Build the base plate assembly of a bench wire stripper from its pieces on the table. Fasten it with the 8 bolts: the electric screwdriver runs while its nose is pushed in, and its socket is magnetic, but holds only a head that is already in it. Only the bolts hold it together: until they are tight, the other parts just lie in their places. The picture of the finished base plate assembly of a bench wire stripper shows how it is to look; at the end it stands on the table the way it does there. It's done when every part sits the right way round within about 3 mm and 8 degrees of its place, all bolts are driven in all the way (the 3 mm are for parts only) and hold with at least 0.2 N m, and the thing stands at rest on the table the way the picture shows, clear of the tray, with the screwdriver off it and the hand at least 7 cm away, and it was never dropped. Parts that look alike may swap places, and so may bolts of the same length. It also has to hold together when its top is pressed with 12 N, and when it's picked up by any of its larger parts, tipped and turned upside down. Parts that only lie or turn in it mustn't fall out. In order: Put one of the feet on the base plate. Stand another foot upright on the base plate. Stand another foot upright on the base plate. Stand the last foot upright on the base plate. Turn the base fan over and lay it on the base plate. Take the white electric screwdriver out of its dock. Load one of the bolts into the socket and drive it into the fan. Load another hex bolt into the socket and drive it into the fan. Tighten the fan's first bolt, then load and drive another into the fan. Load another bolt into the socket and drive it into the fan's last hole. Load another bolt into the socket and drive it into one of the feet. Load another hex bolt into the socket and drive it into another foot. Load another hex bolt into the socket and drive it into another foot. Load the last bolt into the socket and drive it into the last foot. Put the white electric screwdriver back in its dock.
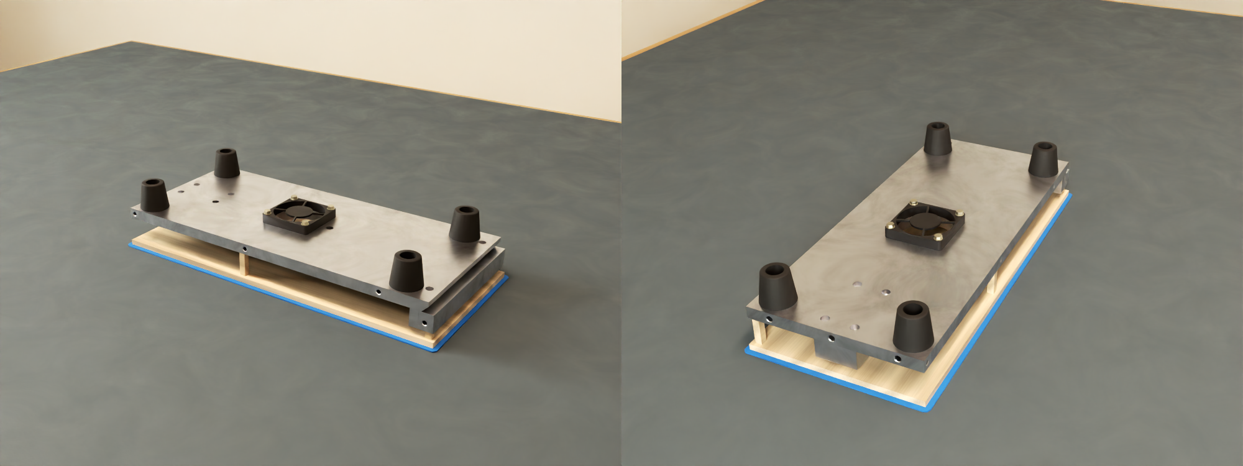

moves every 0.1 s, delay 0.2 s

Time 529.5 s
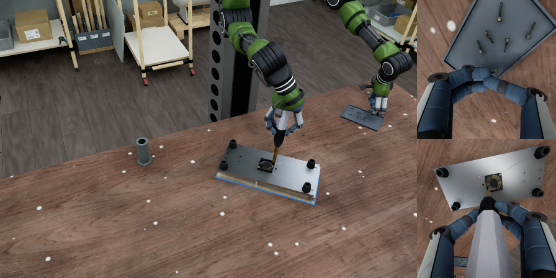C542 R558683461500600499409501541019t500484645i512520646m488518646e524641553 L664724536500598479503521598000t500504628i512497630m488496630e627634601

hold
hold
hold
hold
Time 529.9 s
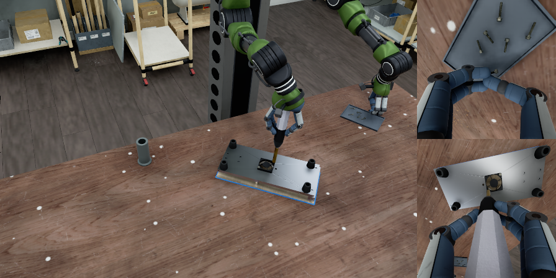C542 R558683461500600499409501541019t500484645i512520646m488518646e524641553 L664724536500598479503521598000t500504628i512497630m488496630e627634601

hold
hold
hold
hold
Rt500528485
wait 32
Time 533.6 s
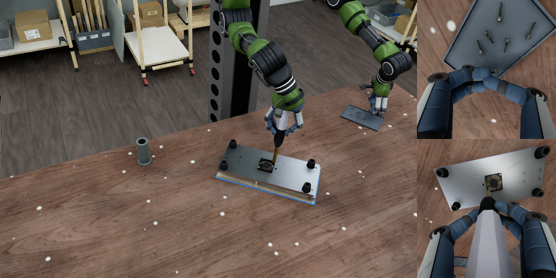C542 R558683461500600499409501541019t500484645i512520646m488518646e524641553 L664724536500598479503521598000t500504628i512497630m488496630e627634601

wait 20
R500498502 L499493500500499501500
R500489502 L498483499499498502500
R506479505500498500500 L494477495497494508500
R514471510500496500500 L487476491494488517500
R526462516499493500500 L482479487492482524500
R536459522500491500500 L480481485492479528500
